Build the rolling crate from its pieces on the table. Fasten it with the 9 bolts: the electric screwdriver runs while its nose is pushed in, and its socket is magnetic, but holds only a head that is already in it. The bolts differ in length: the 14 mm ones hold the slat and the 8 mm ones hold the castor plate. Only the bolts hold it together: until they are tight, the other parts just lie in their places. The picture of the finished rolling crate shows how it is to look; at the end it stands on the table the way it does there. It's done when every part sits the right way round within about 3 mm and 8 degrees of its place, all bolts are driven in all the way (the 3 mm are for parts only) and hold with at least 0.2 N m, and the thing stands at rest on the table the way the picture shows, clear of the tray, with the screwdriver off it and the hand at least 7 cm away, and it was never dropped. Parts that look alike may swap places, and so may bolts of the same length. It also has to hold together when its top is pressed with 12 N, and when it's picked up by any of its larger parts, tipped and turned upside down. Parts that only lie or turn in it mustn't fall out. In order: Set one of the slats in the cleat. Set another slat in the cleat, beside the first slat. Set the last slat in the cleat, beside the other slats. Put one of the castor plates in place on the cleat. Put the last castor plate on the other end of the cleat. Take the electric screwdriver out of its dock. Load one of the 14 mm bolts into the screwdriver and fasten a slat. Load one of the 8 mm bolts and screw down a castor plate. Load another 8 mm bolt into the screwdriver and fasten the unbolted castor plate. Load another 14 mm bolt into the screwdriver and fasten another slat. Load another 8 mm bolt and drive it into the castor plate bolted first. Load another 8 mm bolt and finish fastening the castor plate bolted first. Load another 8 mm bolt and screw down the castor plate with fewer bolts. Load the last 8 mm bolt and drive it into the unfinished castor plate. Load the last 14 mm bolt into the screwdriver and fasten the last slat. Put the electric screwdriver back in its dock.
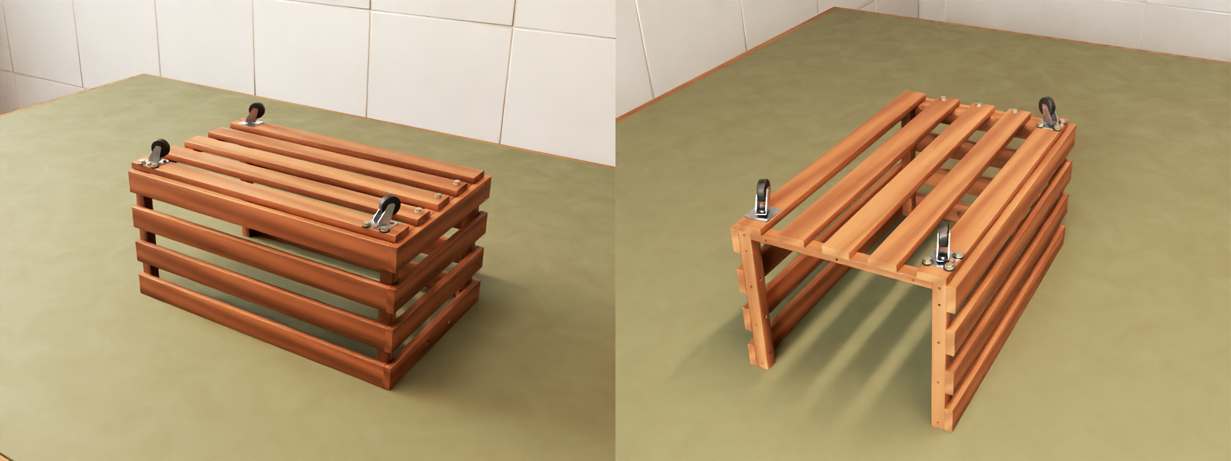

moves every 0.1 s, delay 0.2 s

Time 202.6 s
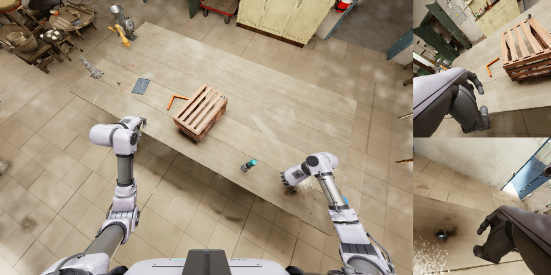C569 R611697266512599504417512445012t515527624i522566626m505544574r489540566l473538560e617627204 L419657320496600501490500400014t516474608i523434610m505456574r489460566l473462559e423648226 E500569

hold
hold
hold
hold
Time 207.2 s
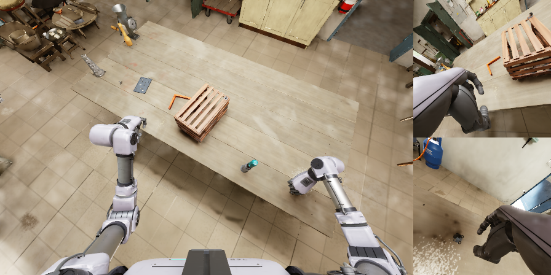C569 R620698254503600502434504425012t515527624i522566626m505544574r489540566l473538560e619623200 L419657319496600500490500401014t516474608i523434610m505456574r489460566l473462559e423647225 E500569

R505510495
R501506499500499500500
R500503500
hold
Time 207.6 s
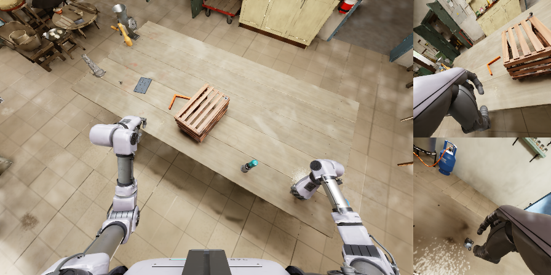C569 R624702250500600500442500418012t515527624i522566626m505544574r489540566l473538560e618626200 L419657319496600500490500401014t516474608i523434610m505456574r489460566l473462559e423647225 E500569

hold
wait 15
R501501500
R503504499
R504508497500499500500
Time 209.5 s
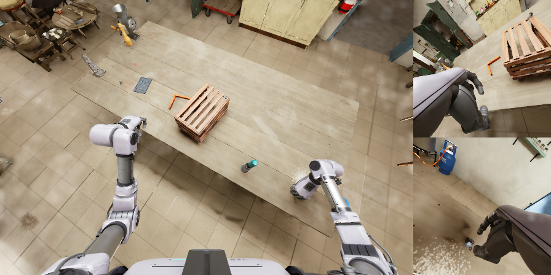C569 R624703250500600500442500418012t515527624i522566626m505544574r489540566l473538560e617626201 L419657319496600500490500401014t516474608i523434610m505456574r489460566l473462559e423647225 E500569

R505511495
R505513496
R503513498
R500511500
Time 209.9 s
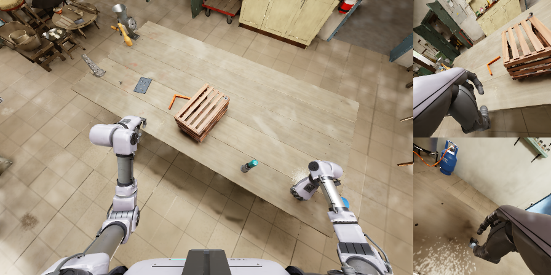C569 R626707249500600500443500418012t515527624i522566626m505544574r489540566l473538560e615628201 L419657319496600500490500401014t516474608i523434610m505456574r489460566l473462559e423647225 E500569

R499507500
R499504500
hold
hold
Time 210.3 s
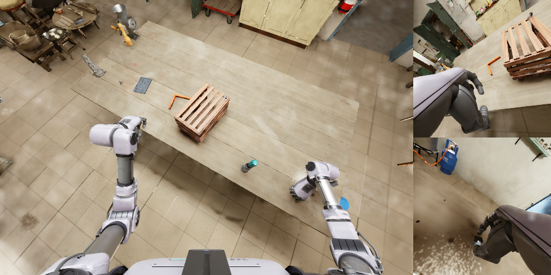C569 R626711248500600500443500418012t515527624i522566626m505544574r489540566l473538560e612630203 L419657319496600500490500401014t516474608i523434610m505456574r489460566l473462559e423647225 E500569

Ri500499500
Rt500504500i499496500
Ri499494500
Rt500504500i499494500
Rt500504500i499494499
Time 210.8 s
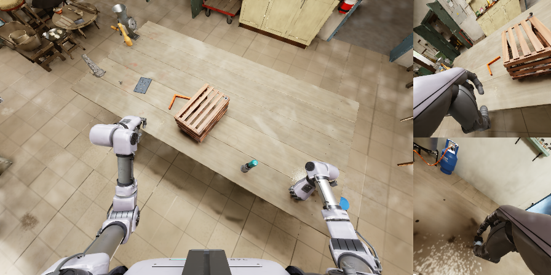C569 R626711248500600500443500418010t515529624i522564626m505544574r489540566l473538560e612631203 L419657319496600500490500401014t516474608i523434610m505456574r489460566l473462559e423647225 E500569

Ri499494499
Rt500503500i499495500
Rt500504500i500496500
Rt501500500i500500499
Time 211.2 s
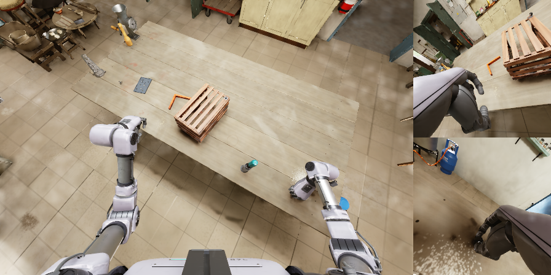C569 R626711248500600500443500418002t515533624i521556625m505544574r489540566l473538560e612631203 L419657319496600500490500401014t516474608i523434610m505456574r489460566l473462559e423647225 E500569

Rt501504499i500496498
Rt501508497i499492496m500500497r500500497l500500498
Rt501511496i499489496
Rt501510497m500500497r500500497l500500497
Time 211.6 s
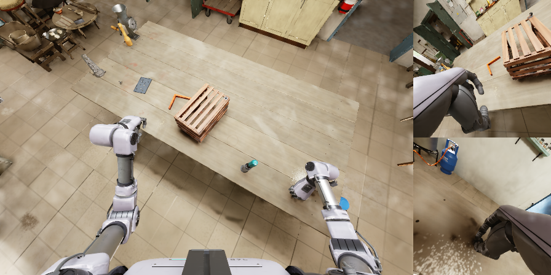C569 R626711248500600500443500418000t515534624i521555625m505544574r489540566l473538560e612631203 L419657319496600500490500401014t516474608i523434610m505456574r489460566l473462559e423647225 E500569

Rm500500497r500500497
Rm500500497l500500498
R500499500m500500497r500500497l500500498
R501498500m500500497r500501497l500500498
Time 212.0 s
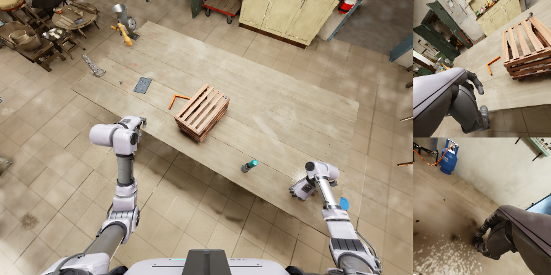C569 R626711248500600500443500418000t514535624i521554625m505544570r489540561l473538556e612631203 L419657319496600500490500401014t516474608i523434610m505456574r489460566l473462559e423647225 E500569

R501496500m500500497l500500498
R500494500m500500497r500501497l500501498
R500492500m500500497r500501498l500501498
R500489500l500501498
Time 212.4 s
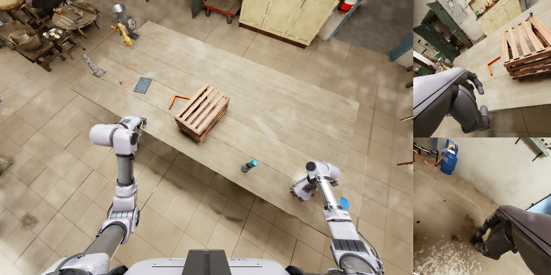C569 R626710248500600500443500418000t514535624i521554625m505544566r488541558l473538554e613630202 L419657319496600500490500401014t516474608i523434610m505456574r489460566l473462559e423647225 E500569

R501488500t503509497m500501498r500501499
R501488500r500501499l500501499
R500490500
R500493500l500501499
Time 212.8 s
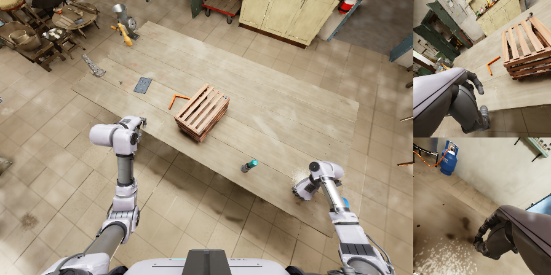C569 R626705248500600500443500418000t514535624i521554625m505545563r488542556l473539552e616627201 L419657319496600500490500401014t516474608i523434610m505456574r489460566l473462559e423647225 E500569

R500496500l500501499
hold
hold
hold
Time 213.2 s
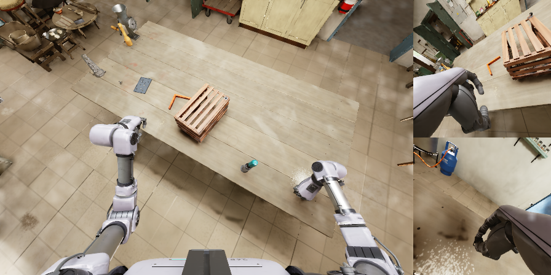C569 R627702248500600500443500418000t515535624i521554625m505545563r488543556l472540551e619624200 L419657319496600500490500401014t516474608i523434610m505456574r489460566l473462559e423647225 E500569

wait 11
R499499502500501500500
R496497506501503499500
R492494514501506498500
R488492521502510497500
R483491528503514496500
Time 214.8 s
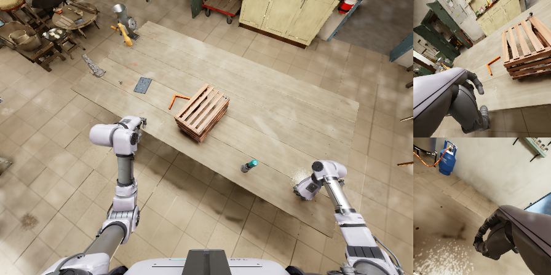C569 R626702250501600500441501419000t515535624i521554625m505545563r488543556l472540551e619624200 L419657319496600500490500401014t516474608i523434610m505456574r489460566l473462559e423647225 E500569

R478490533503517494500
R477492534503517494500
R479495531503515495500
R484498524503512496500
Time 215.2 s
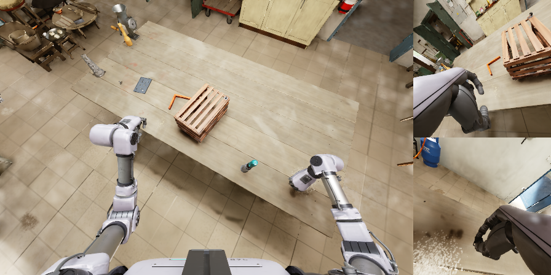C569 R619698261508600503427508432000t515535624i521554625m505545563r488543556l472540551e617626204 L419657319496600500490500401014t516474608i523434610m505456574r489460566l473462559e423647225 E500569

R489499517502508497500
R493500510501505499500
hold
R500500500
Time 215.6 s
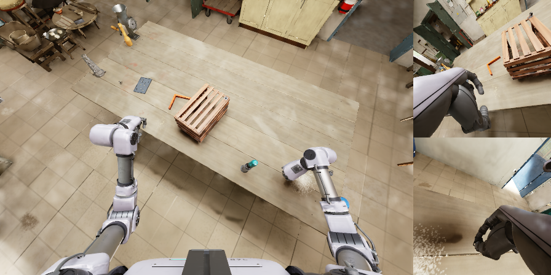C569 R612697272515599505417515447000t515535624i521554625m505545563r488543556l472540551e611631208 L419657319496600500490500401014t516474608i523434610m505456574r489460566l473462559e423647225 E500569

hold
hold
hold
R500500500
B504503500
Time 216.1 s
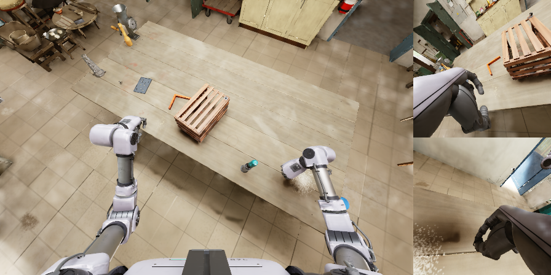C569 R611697273515599505416515449000t515535624i521554625m505545563r488543556l472540551e611632209 L419657319496600500490500401014t516474608i523434610m505456574r489460566l473462559e423647225 E500569

B512508500
B523516500
B532523501
B540528501
B546532501
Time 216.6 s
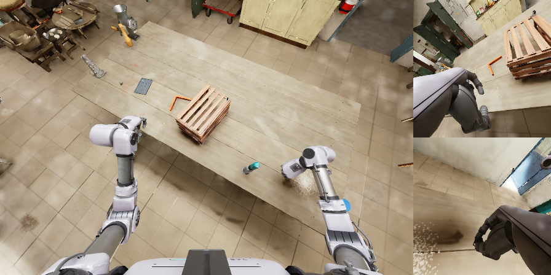C569 R614697277515599505415515449000t515535624i521554625m505545563r488543556l472540551e613632213 L422657325496600500489500401014t516474608i523434610m505456574r489460566l473462559e425647231 E500569

B551536500
B554538500
B553537501
B551536501
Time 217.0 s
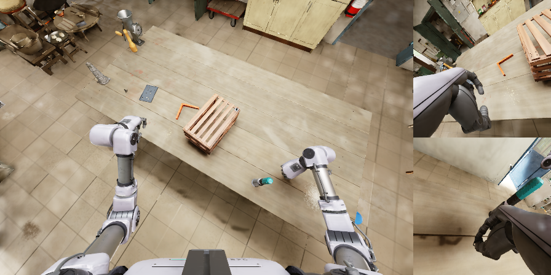C569 R610693277515599505415515449000t515535624i521554625m505545563r488543556l472540551e609628213 L417653325496600500489500401014t516474608i523434610m505456574r489460566l473462559e421644230 E500569

B547533501
B541529500
B533523500
B524517500
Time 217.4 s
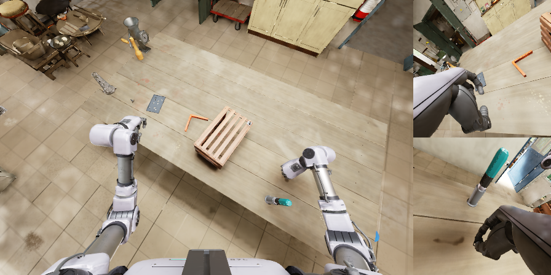C569 R609697277515599505416515449000t515535624i521554625m505545563r488543556l472540551e609633212 L417657323496600500490500401014t516474608i523434610m505456574r489460566l473462559e421648229 E500569

B515510500
hold
hold
hold
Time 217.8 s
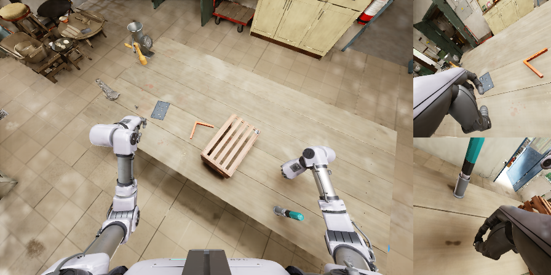C569 R614699269515599505415515449000t515535624i521554625m505545563r488543556l472540551e614634205 L423659317496600501489500401014t516474608i523434610m505456574r489460566l473462559e426649222 E500569

hold
hold
hold
hold
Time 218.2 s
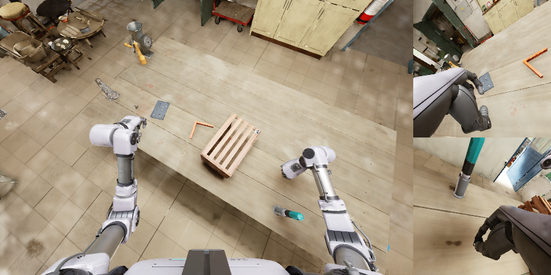C569 R615699268515599505415515449000t515535624i521554625m505545563r488543556l472540551e614634204 L423659316496600500489500401014t516474608i523434610m505456574r489460566l473462559e426649222 E500569

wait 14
Rt503509497
hold
hold
hold
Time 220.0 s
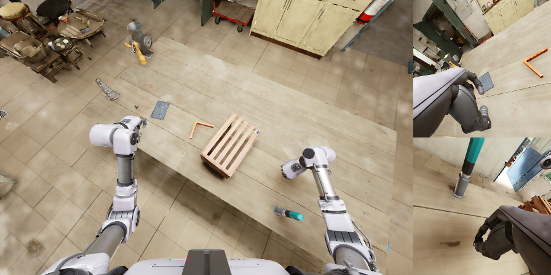C569 R615699268515599505415515449000t515535624i521554625m505545563r488543556l472540551e614634204 L423659316496600500489500401014t516474608i523434610m505456574r489460566l473462559e426649222 E500569

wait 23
Rt502509497
hold
hold
hold
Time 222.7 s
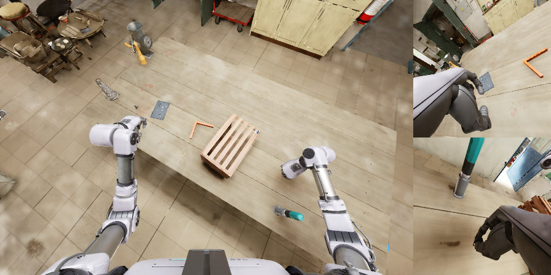C569 R615699268515599505415515449000t515535623i521554625m505545563r488543556l472540551e614634204 L423659316496600500489500401014t516474608i523434610m505456574r489460566l473462559e426649222 E500569

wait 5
R498497503500501500500 L504500502501500499500
R494492507500503500500 L509499506502501498500
R488485513500506501500 L517497511503502496500
R482478520500509501500 L525496515505503493500
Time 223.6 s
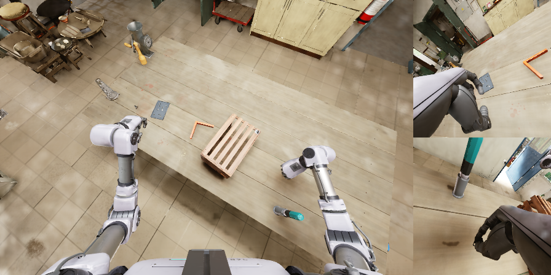C569 R614698269515599505415515450000t515535623i521554625m505545563r488543556l472540551e614634204 L425659317497600501489501401014t516474608i523434610m505456574r489460566l473462559e427649222 E500569

R478473526501511502500 L533495520507504491500
R474470530501512502500 L540495524508505490500
R472469531500513502500 L542495525509505489500
R471469531500514502500 L541497525509505489500
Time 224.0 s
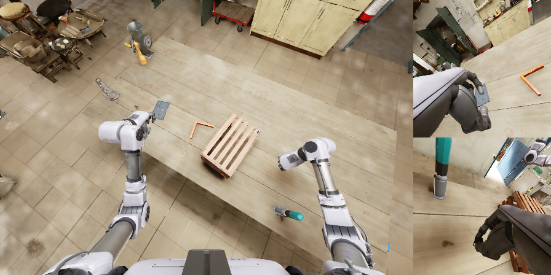C569 R606688278514599503408514463000t515535623i521554625m505545563r488543556l472540551e614634209 L437657325508599509484510402014t516474608i523434610m505456574r489460566l473462559e435650226 E500569

R471469530501514502500 L541499525509505489500
R472469531501513502500 L542501525509505489500
R472469531501513502500 L542503524509505489500
R471469532500514502500 L543504525509505489500
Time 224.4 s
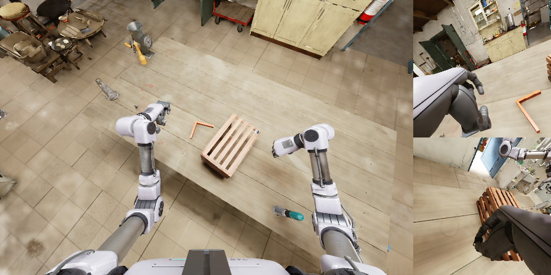C569 R594674292512599502402512482000t515535623i521554625m505545563r488543556l472540551e608637218 L456656336524595520479525405014t516474608i523434610m505456574r489460566l473462559e448649231 E500569

R472471532500514502500 L542505524509505489500
R471472533501515502500 L543507524509505489500
R469478534501515502500 L542509524509505489500
R467485535501516502500 L542510525509504489500
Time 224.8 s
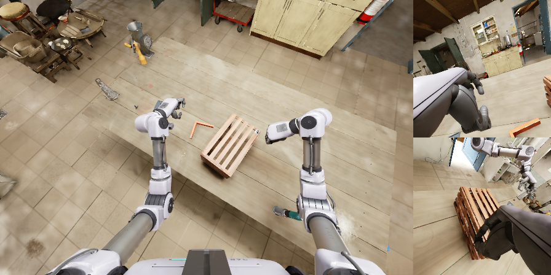C569 R582662305509600500400509503000t515535623i521554625m505545563r488543556l472540551e599639231 L475657347541587529477540411014t516474608i523434610m505456574r489460566l473462559e458647234 E500569

R467494536501516502500 L540510525509504489500
R467501538501516502500 L540510525509505489500
R466507539501517502500 L538511524508504489500
R466511538502516502500 L532511521507504491500
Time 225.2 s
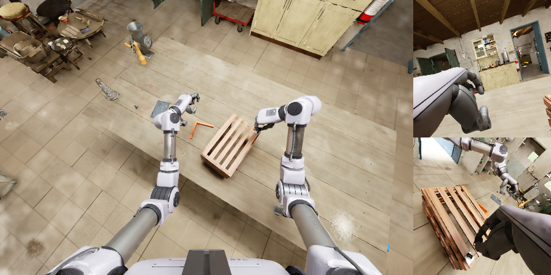C569 R568656321506600499404506527000t515535623i521554625m505545563r488543556l472540551e583639244 L494661358556575536479555419013t516474608i523434610m505456574r489460566l473462559e464644240 E500569

R466515536502516502500 L525510516506503493500
R467517535502516502500 L516506512504502495500
R471518531501514501500 L508504506
R477519525501512501500 L502502502
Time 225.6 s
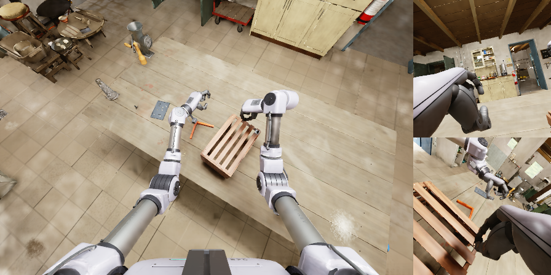C569 R553661337502600499413502549000t515535623i521554625m505545563r488543556l472540551e565638252 L507664366567563539482565426013t516474608i523434610m505456574r489460566l473462559e465638250 E500569

R484519516502508501500
R492518508502504500500
R497516503
R498511501
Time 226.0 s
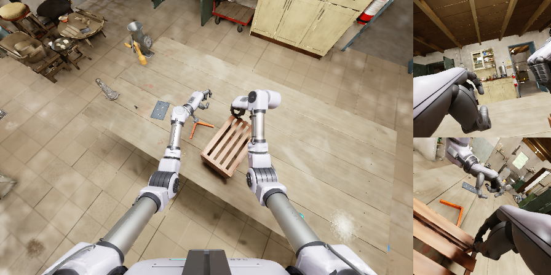C569 R544669346500600499421500561000t515535623i521554625m505545563r488543556l472540551e555635256 L508665367568562539483565426013t516474608i523434610m505456574r489460566l473462559e464636252 E500569

R499507500
R500504500t502509498
R501502500
hold
